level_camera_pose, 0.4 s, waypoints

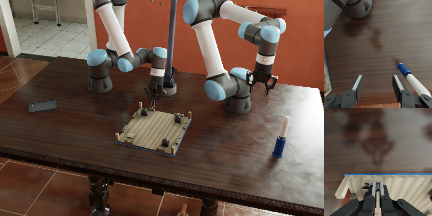R -40 1018 1562, -12 93 -36, 94 0 -33, 5. L 448 799 1325, 0 100 0, 94 0 -33, 56. Camera 1075, 0 56 83, 100 -1 0
R490755640488593464594500467005 L612700581500600500594500467056

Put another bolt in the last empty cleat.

R490757640488593464594500467000
